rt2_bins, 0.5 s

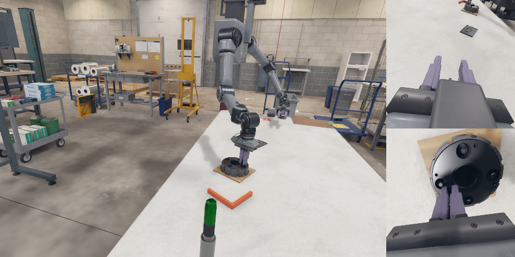R 291 -644 60, -2 -1 -100, -95 30 1, 7. L 408 129 106, 1 -96 -28, -100 -1 0, 37. Base. Camera 443 -1577 549, -39 85 -34, 90 43 4

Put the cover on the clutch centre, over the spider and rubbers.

0 125 129 128 137 123 128 254 128 128 128 128 128 128 156 128 128 128
